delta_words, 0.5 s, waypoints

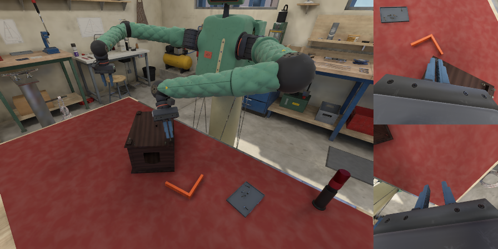R -490 393 1027, 1 100 0, -100 1 -8, 30. L -73 463 594, 20 79 -59, -95 0 -32, 6. Base. Camera 1434, 1 56 83, 100 -1 0

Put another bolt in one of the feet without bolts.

R right 0 tipaway 0 L right 1 down 4 close 6
